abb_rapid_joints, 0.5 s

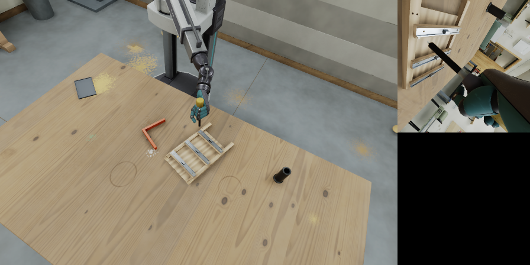R joints -50 75 106 -86 -29 1, 624 482 179, 94 -29 -18, 26 95 -19, 0, tips 36 64 103, 19 31 74, 6 29 74, -8 26 68, -20 28 67. Torso joints 660. Base. Camera 1118 742 943, -50 -21 -84, -49 87 7
MoveAbsJ [-50.5,75.2,106.3,-85.8,-29.2,1.1], vmax, fine, tool0;
g_MoveTo 0.0;
Set_thumb [36.0,63.9,102.5];
Set_index [19.1,31.4,73.5];
Set_middle [5.7,28.8,73.7];
Set_ring [-8.5,26.0,68.3];
Set_little [-19.8,27.7,66.7];
Set_torso [660.0];
Set_base [0.0,0.0,0.0];

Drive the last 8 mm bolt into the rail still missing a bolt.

MoveAbsJ [-50.3,73.3,127.9,-93.3,-22.7,3.4], vmax, fine, tool0;
Set_thumb [34.1,65.1,101.3];
Set_index [19.6,30.4,66.6];
Set_middle [4.7,28.8,73.7];
Set_ring [-9.1,27.1,59.3];
Set_little [-17.1,28.6,51.7];
Set_base [0.0,-0.2,0.0];
